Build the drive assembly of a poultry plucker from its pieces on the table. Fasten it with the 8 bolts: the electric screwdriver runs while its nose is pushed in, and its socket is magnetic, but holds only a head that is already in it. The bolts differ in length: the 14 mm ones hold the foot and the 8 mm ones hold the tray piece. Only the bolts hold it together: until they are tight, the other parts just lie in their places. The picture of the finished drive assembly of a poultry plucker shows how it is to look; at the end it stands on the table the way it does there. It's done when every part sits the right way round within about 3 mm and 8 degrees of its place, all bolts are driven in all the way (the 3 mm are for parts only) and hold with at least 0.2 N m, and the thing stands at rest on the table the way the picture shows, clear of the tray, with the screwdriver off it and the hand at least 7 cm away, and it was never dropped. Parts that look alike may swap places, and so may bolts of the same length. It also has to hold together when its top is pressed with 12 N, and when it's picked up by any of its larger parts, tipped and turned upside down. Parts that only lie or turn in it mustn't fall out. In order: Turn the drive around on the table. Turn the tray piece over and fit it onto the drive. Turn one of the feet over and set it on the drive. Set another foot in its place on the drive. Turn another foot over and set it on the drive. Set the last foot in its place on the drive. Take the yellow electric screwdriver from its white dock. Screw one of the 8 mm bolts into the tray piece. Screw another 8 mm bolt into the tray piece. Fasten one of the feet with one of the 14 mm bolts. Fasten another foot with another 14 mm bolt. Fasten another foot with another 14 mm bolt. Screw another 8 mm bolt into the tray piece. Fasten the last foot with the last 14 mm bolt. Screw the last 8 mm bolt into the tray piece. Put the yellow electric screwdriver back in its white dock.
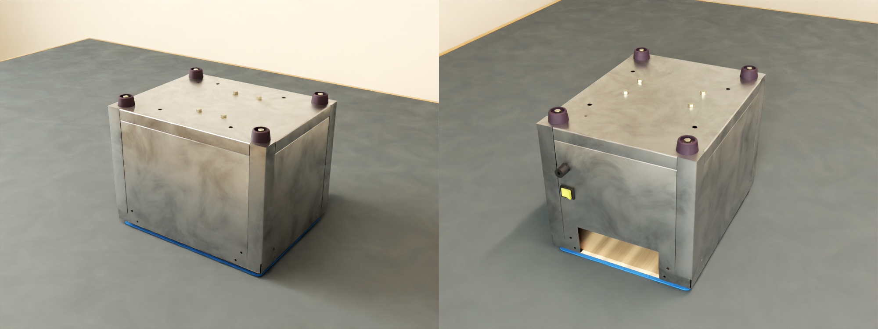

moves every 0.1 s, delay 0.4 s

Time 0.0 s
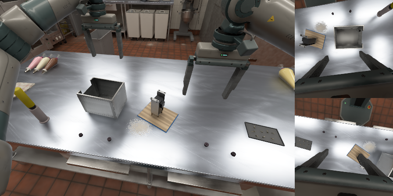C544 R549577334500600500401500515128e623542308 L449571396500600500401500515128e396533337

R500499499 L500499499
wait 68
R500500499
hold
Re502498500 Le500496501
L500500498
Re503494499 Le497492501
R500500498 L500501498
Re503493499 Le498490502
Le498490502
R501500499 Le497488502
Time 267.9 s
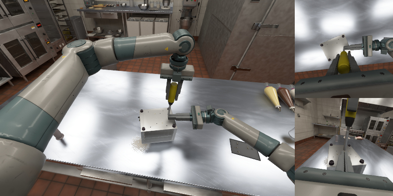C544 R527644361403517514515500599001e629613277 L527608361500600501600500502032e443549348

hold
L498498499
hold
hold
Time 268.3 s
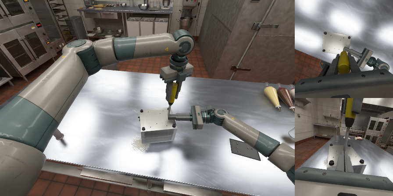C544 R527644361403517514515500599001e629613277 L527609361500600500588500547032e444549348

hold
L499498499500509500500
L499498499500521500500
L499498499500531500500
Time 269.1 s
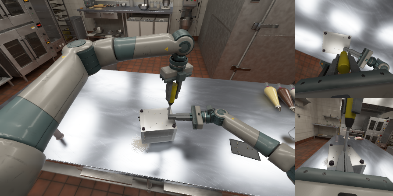C544 R527644361403517514515500599001e629613277 L527608361500600500594500533032e444549348

L499498499500518500500
hold
hold
hold
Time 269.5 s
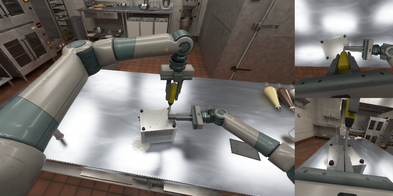C544 R527644361403517515515500599001e629613277 L527609361500600500600500492032e443549348

hold
hold
R499499499500500500514
R499499499500500500507
hold
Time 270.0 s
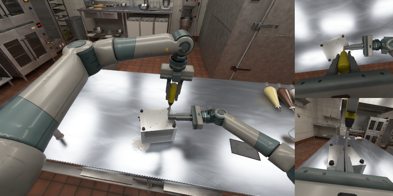C544 R527644361403517515515500599002e629613277 L527609361500600500599500486032e444549348

hold
hold
hold
hold
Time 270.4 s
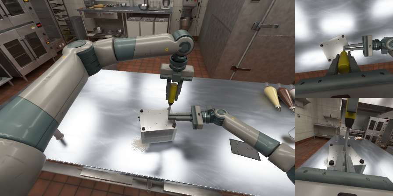C544 R527644361403517515515501599007e629614277 L527609361500600500599500486032e444549348

L497497499
L494497498
L490496496
R499499500500500500505 L488496492
R499499501 L489496484
R499499503500500500504 L493497477
R499498505 L504499474
R500498505 L516501475
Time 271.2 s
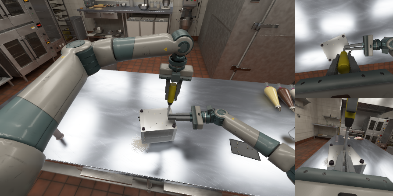C544 R527644361403517514515501599007e629614277 L525608361500600500599500486032e441549348

R500499505 L525504480
L529507486
R500500502 L524509491
L516509495
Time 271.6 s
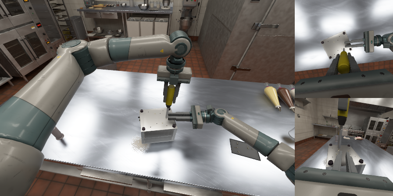C544 R527644362403517514515501599015e628614278 L525608354500600500599500486032e442549348

L507507496
L502504498
L500502498
hold
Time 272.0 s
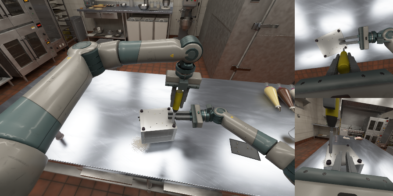C544 R527644364403517514515501599015e627614278 L533611350500600500599500486032e449551347

hold
hold
hold
hold
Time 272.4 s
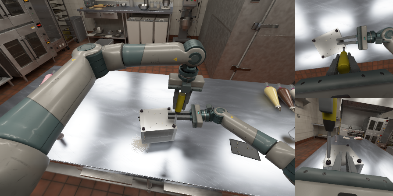C544 R527644364403517514515501599015e627614279 L535613350500600500599500486032e450552347

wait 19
L499499499
hold
L499500499
hold
L498500499
hold
L498500499
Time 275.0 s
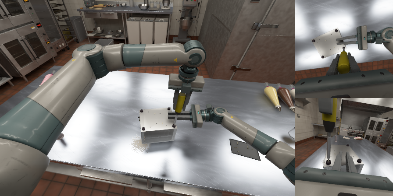C544 R527644364403517514515501599015e627614278 L535613350500600500599500486032e450552347

L499500499
L499501499
L499501498
L500501498
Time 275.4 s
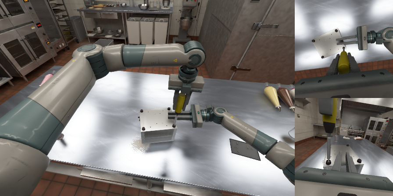C544 R527644364403517514515501599015e627614278 L535614350500600500599500486032e450552347

L500501498
L500501498
L499501499
L499501499
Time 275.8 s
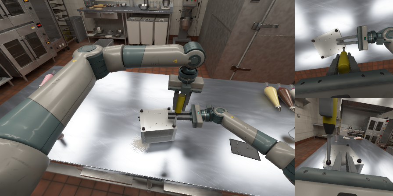C544 R527644364403517514515501599015e627614278 L535615350500600500599500486032e450553347

L499501499
L499501499
L499498499
hold
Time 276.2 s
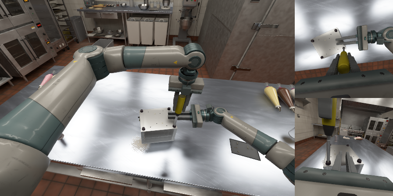C544 R527644364403517514515501599015e627614278 L535616349500600500599500486032e450554347

hold
hold
hold
hold
hold
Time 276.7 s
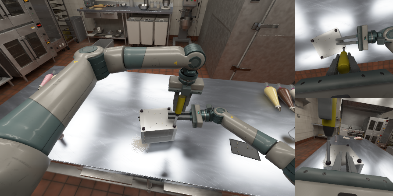C544 R527644364403517514515501599015e627614279 L535616349500600500599500486032e451554347

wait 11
L499500499
L499502499
L499504499
L499505499
hold
hold
hold
hold
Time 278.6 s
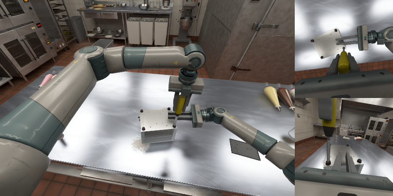C544 R528644364403517514515501599015e627614279 L535616350500600500599500486032e451554348

L499503499
L499504499
hold
hold
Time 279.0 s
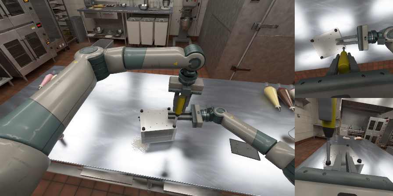C544 R528644364403517514515501599015e627614279 L535617350500600500599500486032e451554348

hold
hold
hold
L499503499
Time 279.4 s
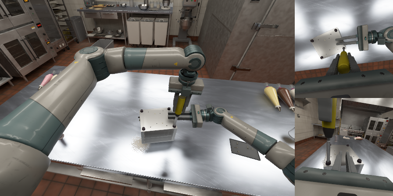C544 R528644364403517514515501599015e627614279 L535617350500600500599500486032e451554348

hold
L499504499
hold
hold
